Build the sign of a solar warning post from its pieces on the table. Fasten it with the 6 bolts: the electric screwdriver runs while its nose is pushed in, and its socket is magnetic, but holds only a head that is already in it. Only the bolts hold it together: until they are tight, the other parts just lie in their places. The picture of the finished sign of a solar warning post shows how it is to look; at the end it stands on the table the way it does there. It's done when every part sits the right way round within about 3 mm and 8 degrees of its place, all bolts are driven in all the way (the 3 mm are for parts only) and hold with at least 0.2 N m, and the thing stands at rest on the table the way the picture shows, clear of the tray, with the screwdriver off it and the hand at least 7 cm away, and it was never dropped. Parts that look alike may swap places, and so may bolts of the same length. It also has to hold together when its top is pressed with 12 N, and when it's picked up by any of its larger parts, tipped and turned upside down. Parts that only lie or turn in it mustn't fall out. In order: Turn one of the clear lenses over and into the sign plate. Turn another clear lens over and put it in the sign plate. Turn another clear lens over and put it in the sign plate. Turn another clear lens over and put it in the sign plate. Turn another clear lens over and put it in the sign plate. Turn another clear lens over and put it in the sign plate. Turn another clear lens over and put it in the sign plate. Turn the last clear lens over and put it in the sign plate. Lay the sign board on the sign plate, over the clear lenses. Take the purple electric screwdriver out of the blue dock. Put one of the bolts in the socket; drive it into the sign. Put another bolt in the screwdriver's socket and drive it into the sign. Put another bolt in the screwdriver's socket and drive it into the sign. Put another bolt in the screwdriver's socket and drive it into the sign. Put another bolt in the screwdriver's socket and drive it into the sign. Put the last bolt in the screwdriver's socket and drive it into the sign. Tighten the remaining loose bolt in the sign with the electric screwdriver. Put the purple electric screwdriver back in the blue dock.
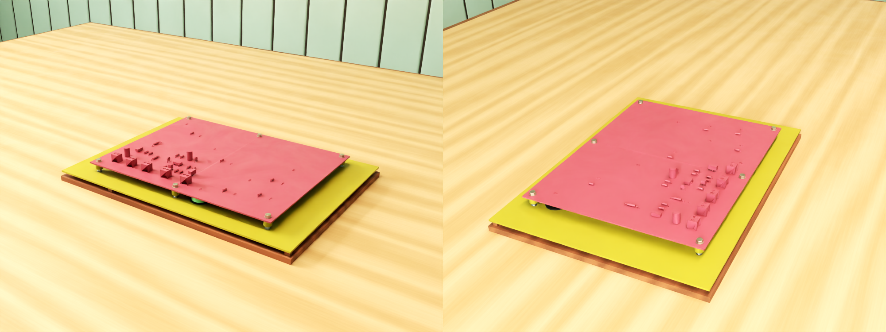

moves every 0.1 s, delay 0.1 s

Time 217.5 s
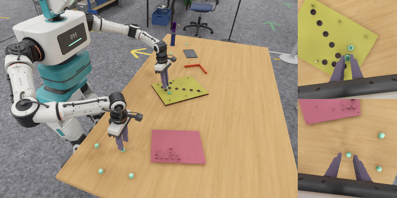C541 R470687384501600502466502406040e396614365 L526688498518598491451501413018e473621567

L500500500
hold
R500500500 L500500500
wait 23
R500500500500500500490
R499505499 L500502500
R497512498 L499505501
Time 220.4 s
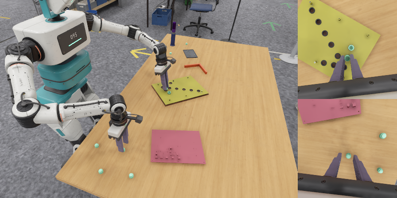C541 R470689384502600502466502406040e396615365 L526690498519598491451501413018e473622567

R497512498 L499505501
R498508499 L499502501
R499504499 L499501501
R500503500499500500485 L499501501
L499501500
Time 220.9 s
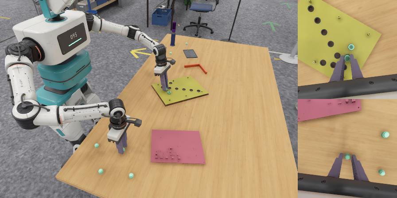C541 R469694384502600502466502406030e395617365 L525691498519598491451501413018e472623568

L499501500
L498502500
R500502501501500500495
L498503501
L499504500
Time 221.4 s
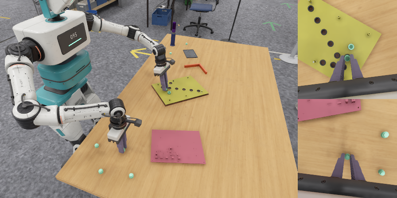C541 R469694384502600502466502406019e395617365 L525692498520598490451501413018e472623568

L499504500503500506500
L500504500507500512500
L500504500508500513500
L500503500506500510500
L500503500504500506500
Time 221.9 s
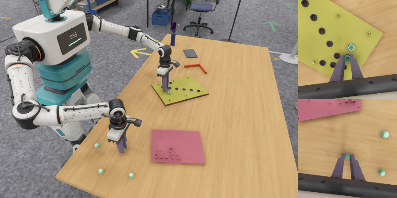C541 R469694384502600502466502406019e395617365 L525692498506600498451501413018e475621558

hold
hold
hold
hold
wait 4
R500496501 L500503500500500500515
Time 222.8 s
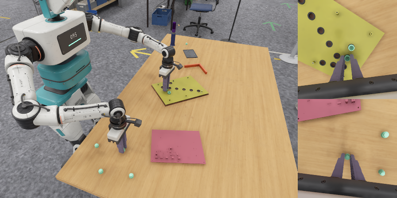C541 R469694384502600501466502406019e395617365 L525692498501600502450502413018e476620553

R500487501 L500503500500500500507
R500475502501500500500
R500465506504500499500e497485494
R500462513508500498500 L500494499
R501466521512500496500 L499481499
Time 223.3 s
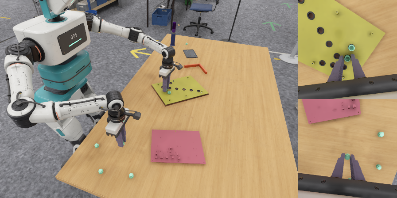C541 R469681386503600506466506406019e394613364 L525693498501600502451502413025e476621553

R502471526514500495500 L496469497497500501507e503485507
R502474526515500495500 L491459494493500503500
R501476526515500495500 L485458490489499505500
R501477526515500495500 L480466485486498507500
R502476526515500495500 L478472482484499509500
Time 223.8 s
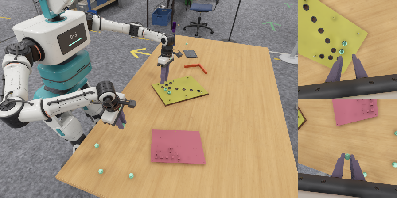C541 R470664401514593534469537413019e387610361 L519672493494599486452485413032e477615561

R502475526516500494500 L477473482484499509500
R501475526516500494500 L477472483484498508500
R501475526515500495500 L477473483483498508500
R501475526515500495500 L478472483483499509500
R501474526515500495500 L479472483483499509500
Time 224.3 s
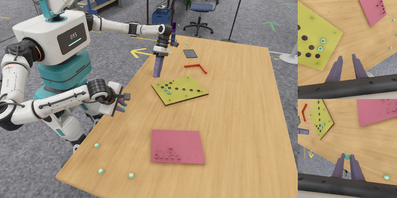C541 R470649416523577560474564428019e382612359 L506656483480587455460451422032e474618568

R501474525515500494500 L478471483483498508500
R501474525515500494500 L477471484483498508500e492507515
R501474526515499495500 L477471484483499508500
R501474525515499495500e496505500 L478471484483499508500
R501473525516500494500 L478470484483499508500
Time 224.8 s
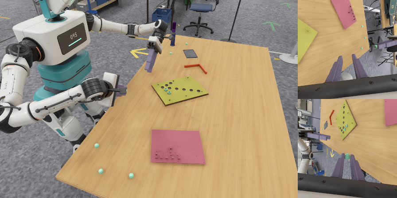C541 R471636429529557577481582446019e380615359 L494641475471567432470426440032e470621574

R501472524516501494500 L478469485483499509500
R501473524515500495500 L479470485483499509500
R501473524515500495500 L479470485484498508500
R500472524515500494500 L479470485484498508500
R500472523515500494500 L479470485483499508500
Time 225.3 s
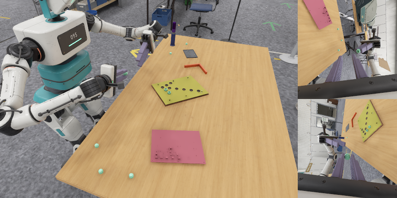C541 R471620442534529589490596473019e378619360 L482623466466538414485407465032e465629578

R501473522515500495500 L480470485483499508500
R500474521515500495500e503513506 L480470486483498508500
R500477518512500495500 L482473489485499507500
R500483513509500496500 L487480492489499505500e494511498
R500491507506500498500 L493488495493499503500
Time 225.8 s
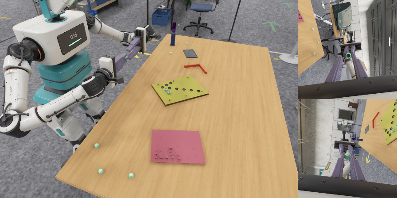C541 R471605454536501593501600499019e380628364 L471606458465504406500400496032e459639578

R499497503
R500499501
L500500500
hold
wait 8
L499500498500500500496
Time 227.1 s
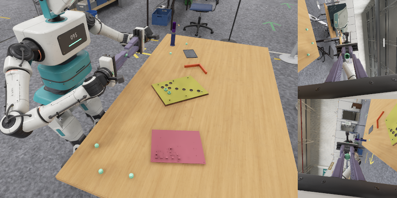C541 R471604454535498594501600501019e380629364 L470605458465501406501400498032e459640578

L498501494
L497501491
L497501492
L497500494
L498500496
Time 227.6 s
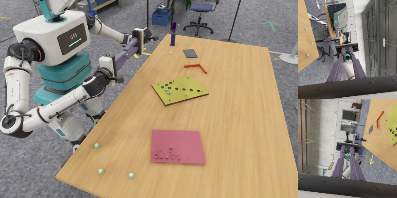C541 R471604454535498594501600501019e380629364 L469605455465501406501400498028e460640576

hold
L500500499
L500500499500500500472
hold
hold
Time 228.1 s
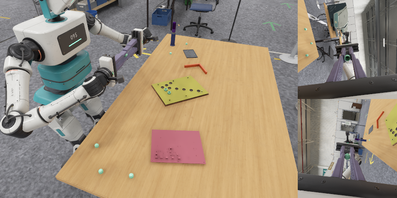C541 R471604454535498594501600501019e380629364 L469605454465501406501400498028e460641575

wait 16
R500500500500500500514
R500500500500500500513
hold
hold
hold
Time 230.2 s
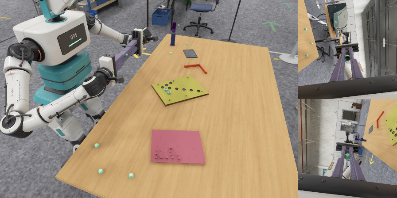C541 R471604454535498594501600501032e380629364 L469605454465501406501400498019e460641575

hold
hold
hold
R498501495499500500508 L502501505
R494503485498500501500 L507503515502500499500
R490510477495500502500 L512510521505500497500
